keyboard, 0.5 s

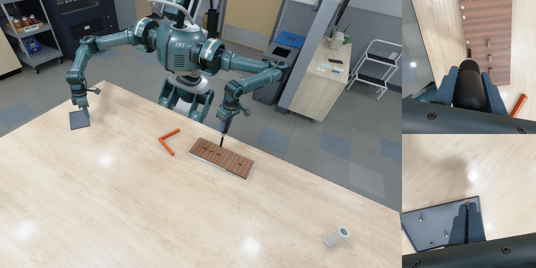R -540 797 866, 5 99 -16, 47 -16 -87, 2. L 175 686 729, 0 100 -1, -75 -1 -66, 33. Base. Camera 1612, 6 71 70, 100 -9 0

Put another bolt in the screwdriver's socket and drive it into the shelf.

R> d106 r14 s31 k2 e9 l14 x1 L> f2 x33
